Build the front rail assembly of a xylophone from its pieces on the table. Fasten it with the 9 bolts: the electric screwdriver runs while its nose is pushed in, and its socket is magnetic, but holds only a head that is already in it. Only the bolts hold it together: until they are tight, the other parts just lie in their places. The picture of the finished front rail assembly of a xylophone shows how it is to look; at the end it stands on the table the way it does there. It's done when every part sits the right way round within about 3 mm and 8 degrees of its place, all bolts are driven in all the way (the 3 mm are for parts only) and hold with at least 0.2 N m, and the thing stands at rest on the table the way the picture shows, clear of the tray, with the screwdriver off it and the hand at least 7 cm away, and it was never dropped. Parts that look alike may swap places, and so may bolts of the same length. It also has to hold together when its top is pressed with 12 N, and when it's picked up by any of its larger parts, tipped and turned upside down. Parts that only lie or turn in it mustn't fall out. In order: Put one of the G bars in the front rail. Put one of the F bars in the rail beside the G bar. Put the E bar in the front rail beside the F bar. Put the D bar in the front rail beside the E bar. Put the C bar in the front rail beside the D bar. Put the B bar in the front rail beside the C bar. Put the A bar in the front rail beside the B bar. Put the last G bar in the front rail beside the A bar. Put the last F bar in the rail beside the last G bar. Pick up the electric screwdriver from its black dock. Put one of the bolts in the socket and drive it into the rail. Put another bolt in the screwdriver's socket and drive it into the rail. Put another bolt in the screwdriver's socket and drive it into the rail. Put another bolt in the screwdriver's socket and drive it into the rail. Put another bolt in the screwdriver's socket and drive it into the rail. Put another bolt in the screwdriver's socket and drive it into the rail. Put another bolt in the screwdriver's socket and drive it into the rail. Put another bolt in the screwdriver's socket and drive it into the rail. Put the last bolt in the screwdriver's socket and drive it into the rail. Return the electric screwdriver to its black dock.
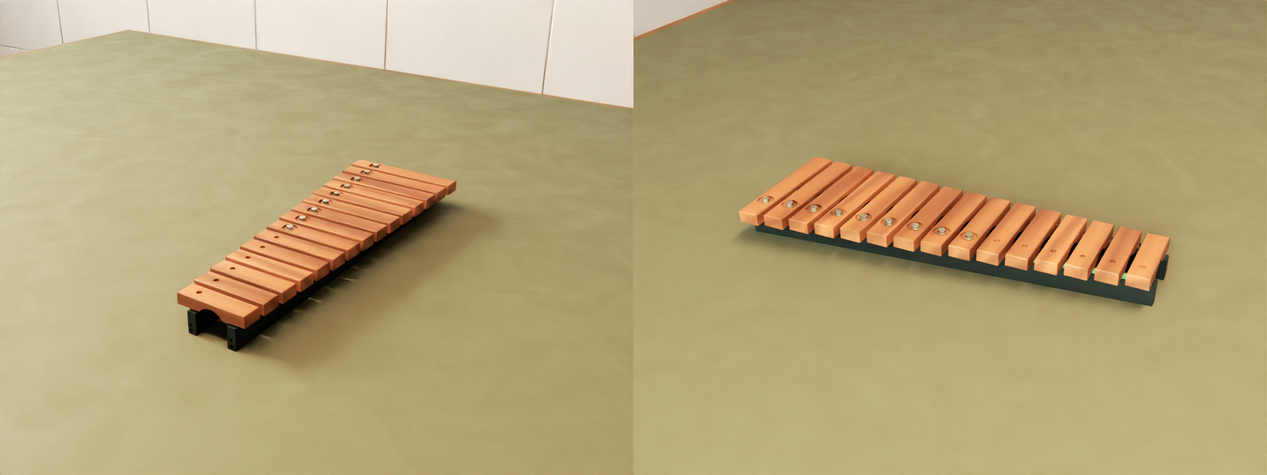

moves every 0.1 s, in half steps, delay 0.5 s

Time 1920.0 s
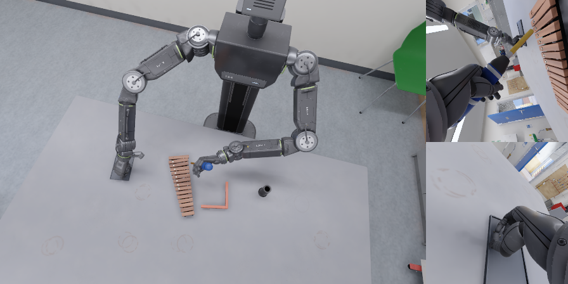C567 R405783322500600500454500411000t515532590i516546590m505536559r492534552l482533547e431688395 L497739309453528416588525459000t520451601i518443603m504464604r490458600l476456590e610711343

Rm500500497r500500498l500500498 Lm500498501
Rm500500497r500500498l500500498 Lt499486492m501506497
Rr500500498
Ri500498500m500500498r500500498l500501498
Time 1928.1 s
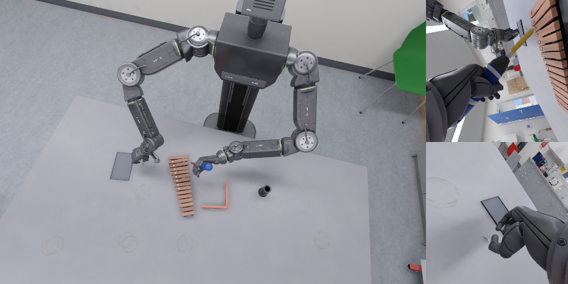C567 R424773334500600501404500473003t515528590i515551592m506536562r492533555l482533550e428683399 L497739309453528416588525459000t520451601i518443603m503462606r490458600l476456590e610711343

Lt499484492m500499501l500501500
Lm501502499
Lt499484491i500507498m501504497
Lt500480489m501506497l501500500
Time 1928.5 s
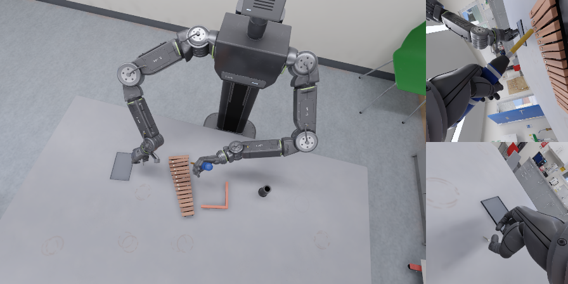C567 R424773334500600501404500473003t515528590i515551592m506536562r492533555l482533550e428683399 L497739309453528416588525459000t520451601i518443603m503465604r490458600l476456590e610711343

Li500506499
Lt500484491i500507499m501503499
Lm501501500l500501500
Li500508498m501502499
Lt499485492m501504498
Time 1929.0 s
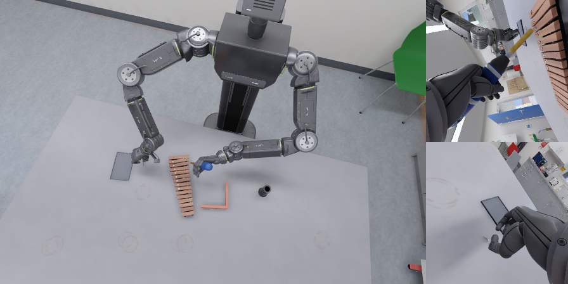C567 R424773334500600501404500473003t515528590i515551592m506536562r492533555l482533550e428683399 L497739309453528416588525459000t519454603i518444602m503462606r490458600l476456590e610711343

Lt499486492m501506497
Ll500499500
Lt499484492
Lt499485492l500500499
Ll500501500
Lt500481489
Lt500483491m500505497
